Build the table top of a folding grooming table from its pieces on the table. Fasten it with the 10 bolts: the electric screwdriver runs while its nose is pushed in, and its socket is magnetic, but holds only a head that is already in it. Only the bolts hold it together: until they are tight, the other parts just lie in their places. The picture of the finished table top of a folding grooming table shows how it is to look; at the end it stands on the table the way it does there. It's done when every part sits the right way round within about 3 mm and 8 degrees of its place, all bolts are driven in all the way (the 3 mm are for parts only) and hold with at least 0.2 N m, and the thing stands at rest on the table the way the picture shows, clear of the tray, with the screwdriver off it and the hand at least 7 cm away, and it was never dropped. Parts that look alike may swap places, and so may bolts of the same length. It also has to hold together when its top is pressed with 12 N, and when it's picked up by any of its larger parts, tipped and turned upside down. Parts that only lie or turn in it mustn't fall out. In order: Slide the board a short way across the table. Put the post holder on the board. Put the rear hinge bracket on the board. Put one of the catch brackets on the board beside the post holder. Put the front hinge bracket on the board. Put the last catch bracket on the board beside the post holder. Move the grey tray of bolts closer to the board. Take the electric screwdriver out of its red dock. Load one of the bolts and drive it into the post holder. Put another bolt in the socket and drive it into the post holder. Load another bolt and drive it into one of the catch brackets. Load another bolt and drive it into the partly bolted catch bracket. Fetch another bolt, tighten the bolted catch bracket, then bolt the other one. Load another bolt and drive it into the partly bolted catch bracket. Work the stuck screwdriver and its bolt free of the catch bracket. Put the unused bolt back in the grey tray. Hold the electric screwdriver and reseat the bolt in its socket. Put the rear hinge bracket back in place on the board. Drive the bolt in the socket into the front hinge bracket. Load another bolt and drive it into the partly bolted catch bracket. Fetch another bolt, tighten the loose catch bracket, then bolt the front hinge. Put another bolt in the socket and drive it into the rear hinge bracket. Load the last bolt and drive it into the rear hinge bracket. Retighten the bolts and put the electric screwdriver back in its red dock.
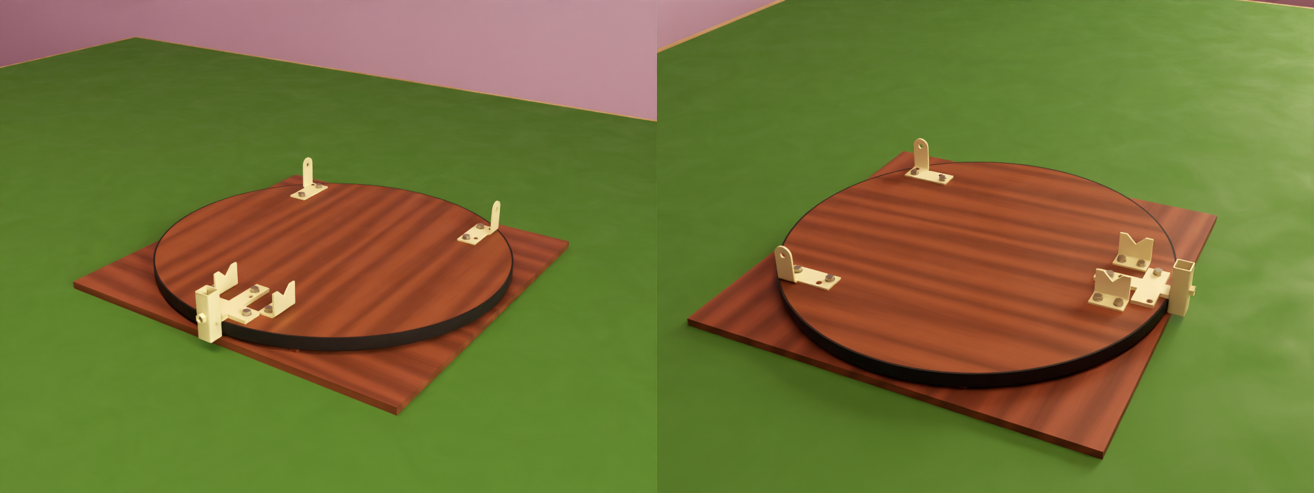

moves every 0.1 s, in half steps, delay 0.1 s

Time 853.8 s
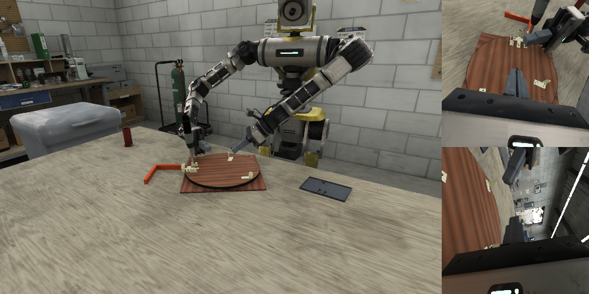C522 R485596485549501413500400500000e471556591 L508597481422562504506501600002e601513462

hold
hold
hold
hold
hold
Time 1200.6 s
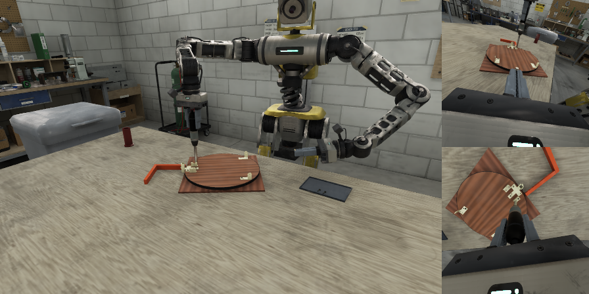C522 R472574490499600500413500550031e462506561 L563596469403515520520500598002e673554489

R543460491
R568464485
R585472480
R591476478
R591478478e527480456
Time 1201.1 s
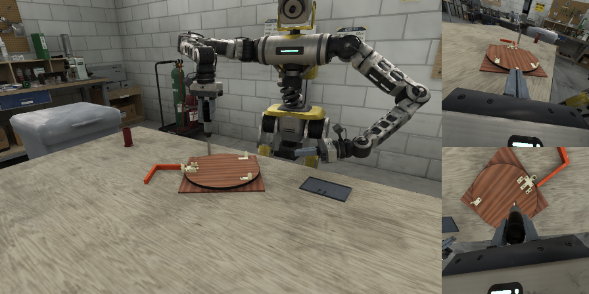C522 R488565487499600500413500550031e465502556 L563596469403515520520500598002e673554489

R592476480
R592476480
R592476480 L500500500
R591476478
R591476478
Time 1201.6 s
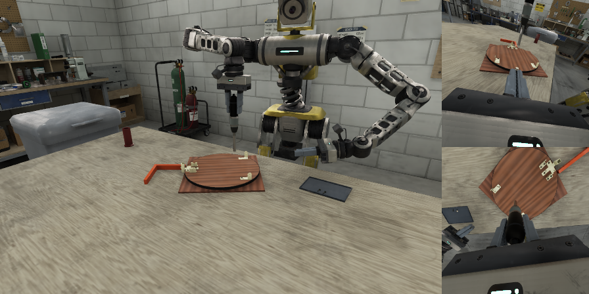C522 R512560481499600500413499550031e473497543 L563596469403515520520500598002e673554488

R592476477e551482451
R593476479
R593478479
R591478478500500497500
R588476478
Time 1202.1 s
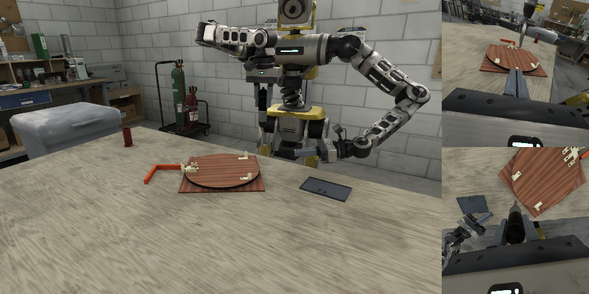C522 R537554475500600500413500550031e487493529 L563596469403515520520500598002e673554489

R586480479
R585488480
R573494481e564494473
R560498484
R542500489
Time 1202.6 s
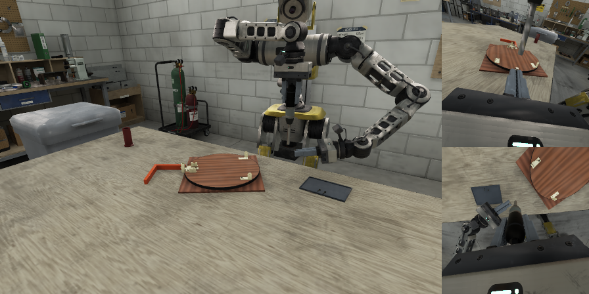C522 R559550470500600500413500550031e505492520 L563597469403515520520500598002e673554489

R525500494
R510498497
R503498500
hold
hold
hold
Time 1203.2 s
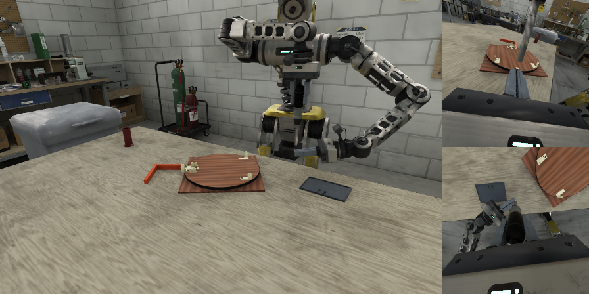C522 R563551468501600500413501550031e511492518 L563596469403515520520500598002e673555488

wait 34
R500502500
R500506500
R498512501
R498516501
R498516501
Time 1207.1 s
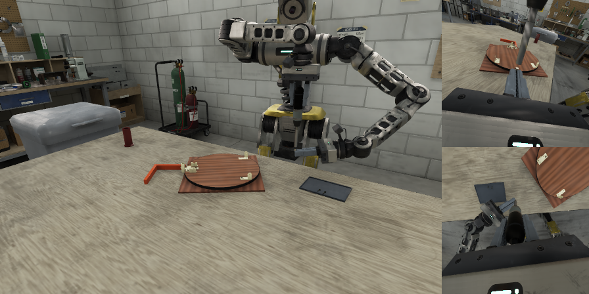C522 R563553469501600500413500550031e510493517 L563596469403515520520500598002e673555488

R500514500
R500512500
R500512500 L500498500
R499514498
R497514500
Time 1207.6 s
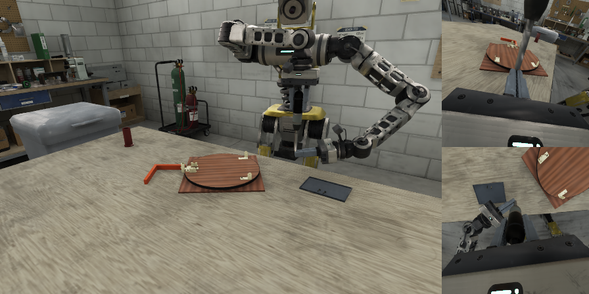C522 R563556469501600500413501550031e510495517 L563597469403516520520499598002e673554488

hold
hold
R500504500
R502502499
R502500499
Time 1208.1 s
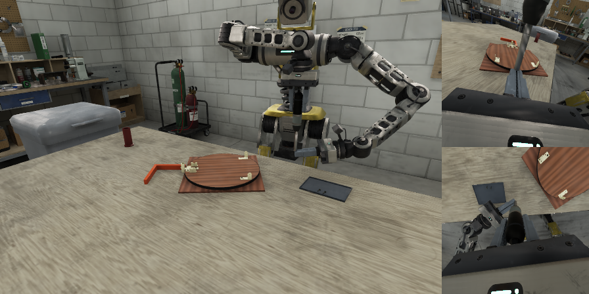C522 R563557468501600500413501550031e510495517 L563597469403516520520500598001e673554488

R500498500
R500498500
hold
hold
hold
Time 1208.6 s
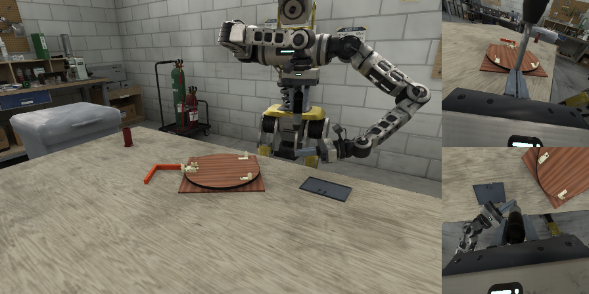C522 R563556468501600500413500550031e510495517 L563596469403515520520500598001e673554488

hold
hold
hold
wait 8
L500498500498500501514
L500498500498500501506
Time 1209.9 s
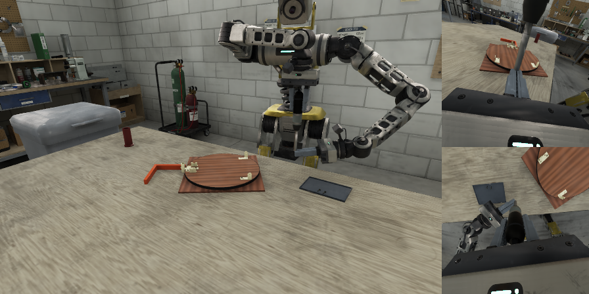C522 R563556468501600500413500550031e510495517 L563597469403515520520500598001e673554488

L500500500500500500497
hold
hold
R500494500 L503502500
R499490498 L504500499
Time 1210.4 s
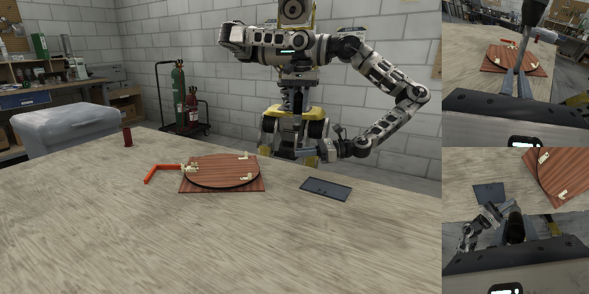C522 R563557468501600500413500550031e510495517 L563596469403515520520500598011e673554488

R489488495500500503500 L513500498
R474492492500500510500 L525502497
R452506485500500517500 L535506490501500492500
R438522483500500520500 L537508480500500483500
R421536476499500523500 L530514470499498468500
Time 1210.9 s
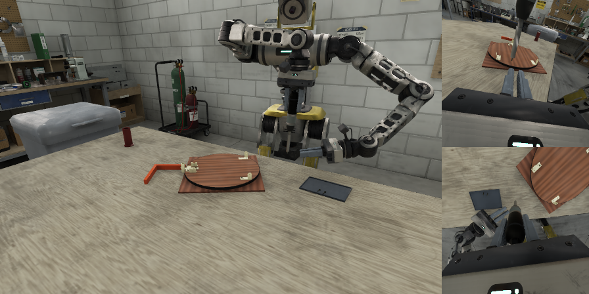C522 R556557466493600500413494549031e510494517 L569597467404519520520499598009e675552489

R416544472500500524500 L524522468501498454500
R420544472500500524500 L519526461502496444500
R429538477501500522500 L518528460501494440500
R448526483499500516500 L518528457500490438500
R467516489500500510500 L518528457498490437505
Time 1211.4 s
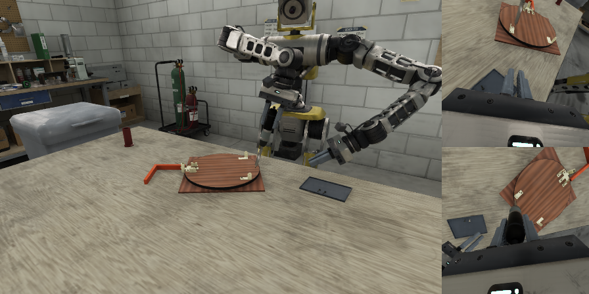C522 R536568460472596501417475549031e510499516 L575603458421559517514491599009e675538479

R486506495 L520528456497490438500
R496502498 L523526456494488438497
L523524456494486438500
L521522455492484439500
L521520457492486441500
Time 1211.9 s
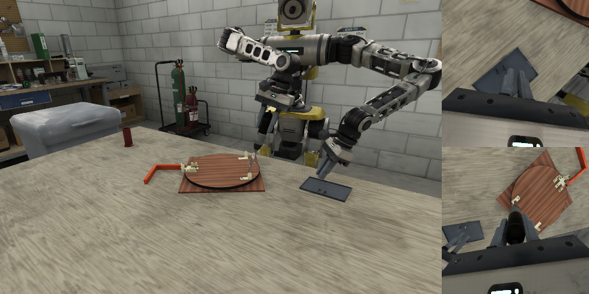C522 R533569458470595501417473550031e510500516 L580610446464593508498491600010e663531468

L518516464492488449500
L513512473495490462500
L508506484496494474500
L504502492
hold
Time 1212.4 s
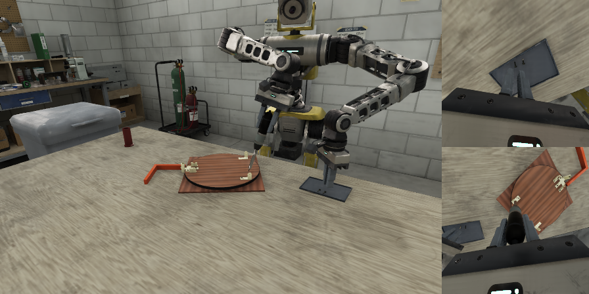C522 R533569458470595501417473550031e510500516 L584613438499600500487500599010e647531461

L501502502500500500500
hold
hold
L500500500
hold
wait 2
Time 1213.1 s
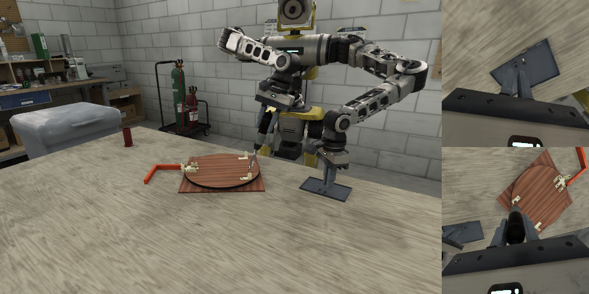C522 R533569458470595501417473550031e510500516 L584613438500600500487500599010e647531461

hold
hold
hold
hold
hold
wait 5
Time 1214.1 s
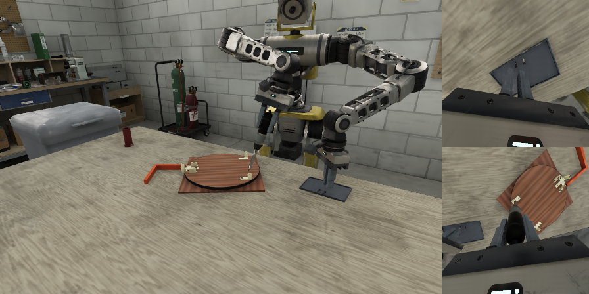C522 R533569458470595501417473550031e510500516 L584613438500600500487500599010e647531461

hold
hold
hold
hold
hold
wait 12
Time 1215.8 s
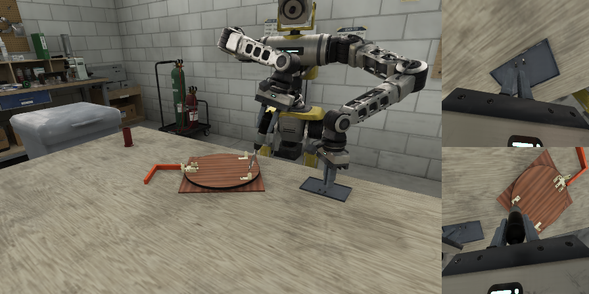C522 R533569458470595501417473550031e510500516 L584613438500600500487500599010e647531461

hold
R501502502 L500500500500496500500
R501508504 L500502500500488500500
R500516507 L497504500500474500500e493498498
R501520509 L494508499500462500500
R503522508 L493512500500456500500
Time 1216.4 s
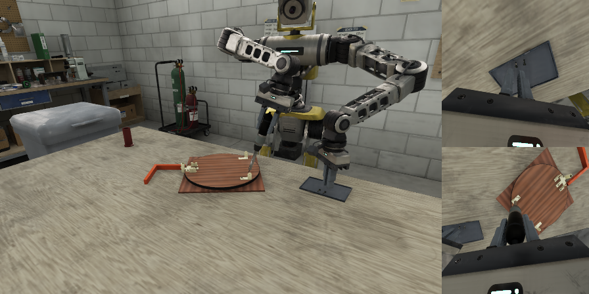C522 R533571459470595501417473550031e509501516 L584614438500600500478499597010e646531461

R502522503 L494518502500458500500
R503516500 L496522501500470500500
R501510502 L497522500500484500500
R501504502 L498518501500494500503
R501500502500500497500 L500512500
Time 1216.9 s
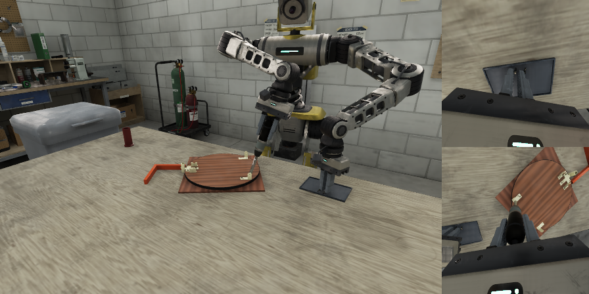C522 R533577460470595501417473550031e509504516 L582619439500600501449499586010e644534461

R496498501500500493500 L500506500500500500493
R484496502501500487500
R471496501500500480500
R464494502498500474500
R461496501499500471500 L500498503500500500497
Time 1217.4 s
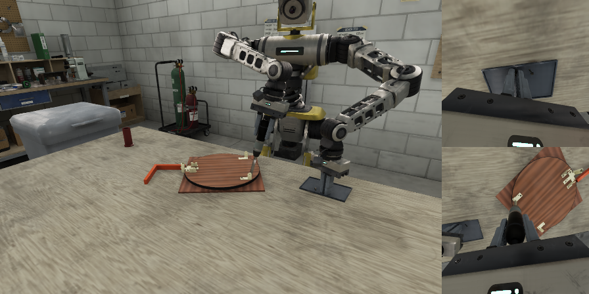C522 R530576461479598501415481549031e503504518 L582620438500600501448499586006e643535461

R464498502498500474500 L501494504
R471500501499500481500 L505490506
R480502500500500490500 L510492510500500500506
R489502498501500494500 L510498510
L509506509
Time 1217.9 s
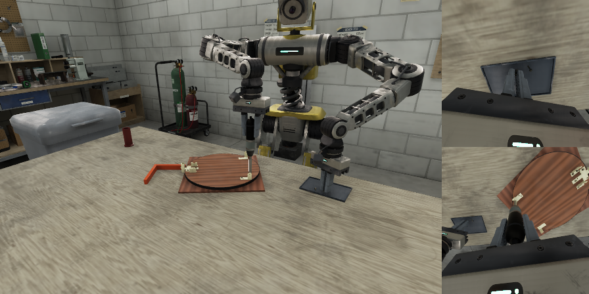C522 R522575461499600499413500550031e491506524 L583619440500600500448499586006e645534462

L506508505502500499508
L504506502
L500504500500500500514
L499502498500500500503
L500500500500500500490
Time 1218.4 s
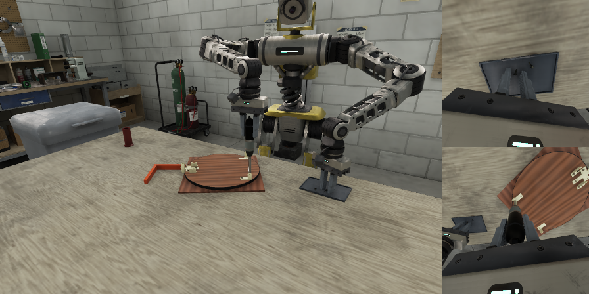C522 R522575461501600500413501550031e490506524 L585620441500600501448499586020e646534462

L498496501
L499492498500504500500
L499486498500512500500
L500484500500526500500
L500486500500542500500
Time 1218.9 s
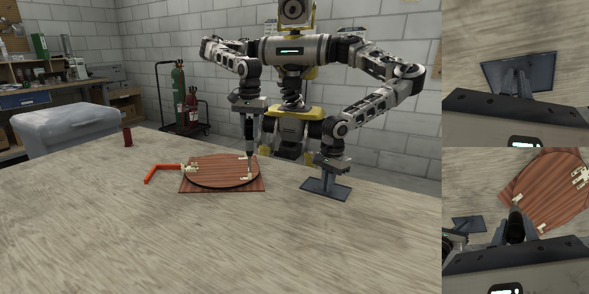C522 R522575461501600500413501550031e490506524 L584619441500600501452499588010e646533462

L499490498500552500500
L499494498500558500500
L497496500500562500500
L496498498501564502500
L496498498501564502500
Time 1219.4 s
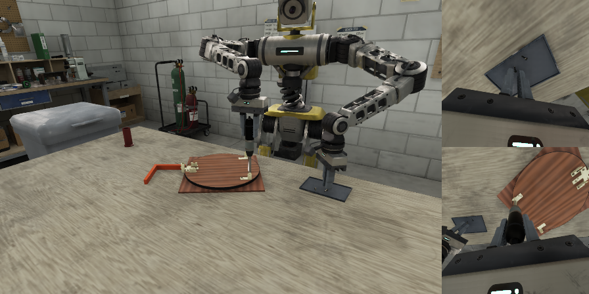C522 R522575461500600500413501550031e490506524 L584616441500600500498500600010e647532461

L499498498500564500500e495490496
L499498498500564500500
L499498498500564500500
L499498498500562500500
L499498498500562500500
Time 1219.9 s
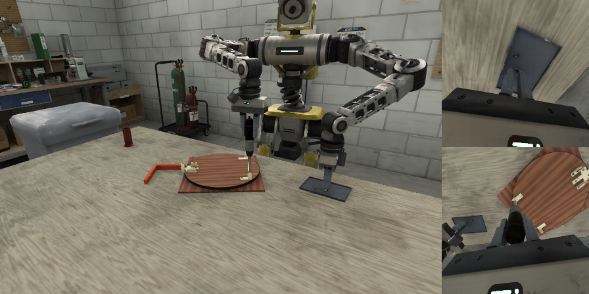C522 R522575461500600500413501550031e491506524 L584615440500600500554500584010e646530461

L499498498500564500503
L497498500500564500500
L496498498500564500496
L496498498500564500500
L499498498501564502500
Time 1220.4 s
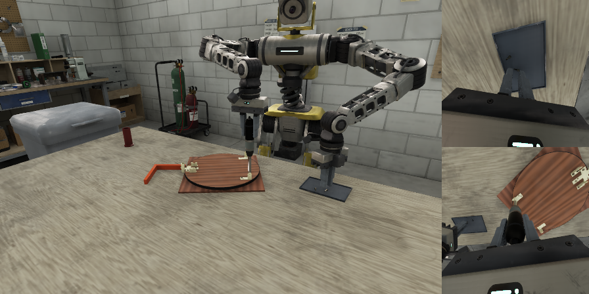C522 R522575461500600500413501550031e491506524 L583615440500600500592500540008e645529460

L499498498501564502500
L499498498500562500500
L497498500500562500500
L497498500500564500500e494490495
Re502496499 L496498498500564500500
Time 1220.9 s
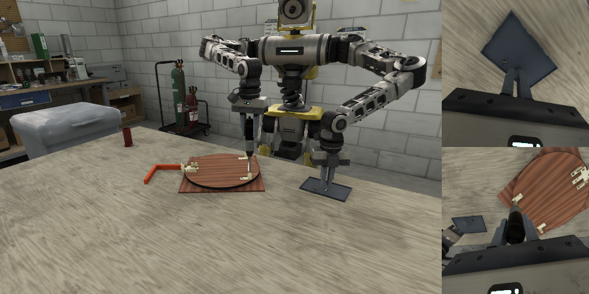C522 R522575461500600500413501550031e491506524 L582614440500600500598500482009e645528460

L498496497500564500500
L499496498500564500500
L500500500500560500500
L497498500500556500500
L497498500500546500500
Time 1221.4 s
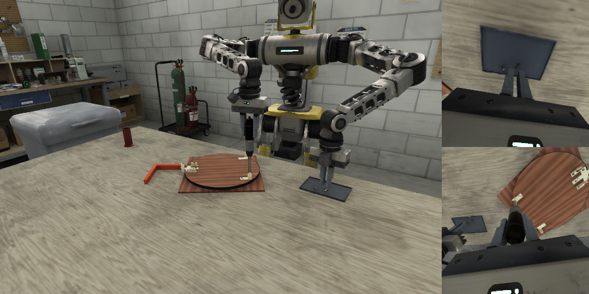C522 R522575461500600500413500550031e491506524 L582614440499600500572500431009e643526459

L499498498500532500500
L500500500500518500500
L500500500
hold
hold
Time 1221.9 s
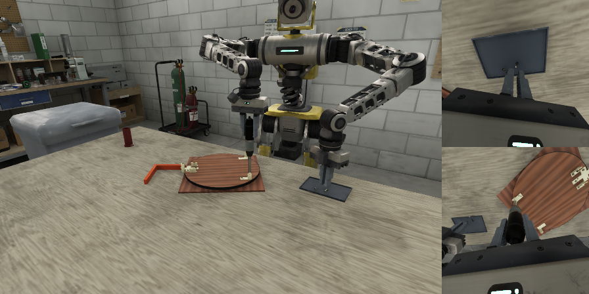C522 R522575461500600500413500550031e491506524 L581613440499600500552500414009e643525459

hold
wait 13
L500504500
R500500500 L502512499
R500498500 L502522499
R500492500 L500528500500502500500
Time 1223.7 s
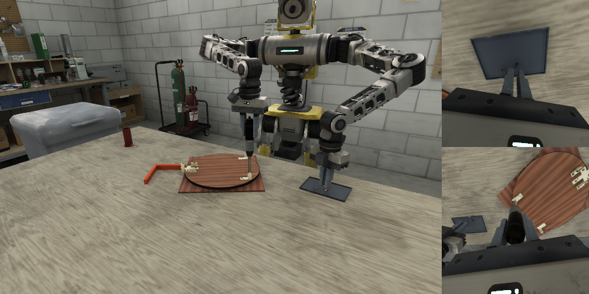C522 R522575461500600500413500550031e491506524 L582615439499600500552500415009e643526459

R502484499 L501528502
R503478500 L501522502
R509480499499500506500 L500514500498500501503
R519482496500500517500 L500508500498500501503
R534486492500500527500 L500504500501500502490
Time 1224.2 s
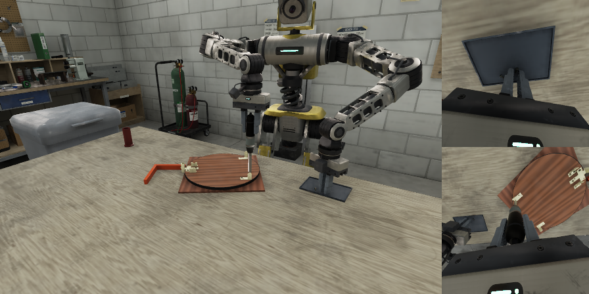C522 R523572461497600500413498550031e491504524 L582620439499600499551500414012e642529460

R545488490500500534500
R543490491500500534500
R532492496502500526500
R518496497501500514500
R506498498499500506500
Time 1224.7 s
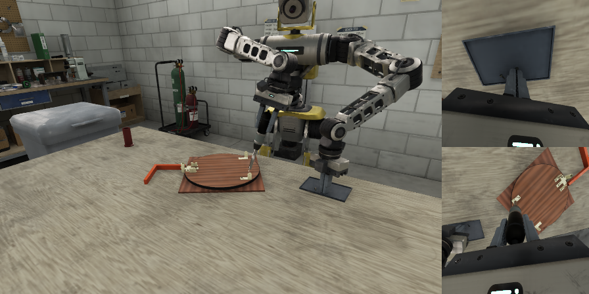C522 R532569459471596501417474549031e508500516 L582620439499600500551501414002e642529460

hold
hold
hold
hold
hold
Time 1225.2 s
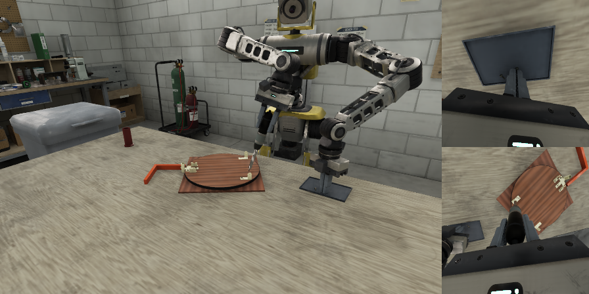C522 R533569459470595500417474550031e510500516 L582620439499600500551501414002e642529460

hold
hold
hold
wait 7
R501500502
R501506504 L501500502
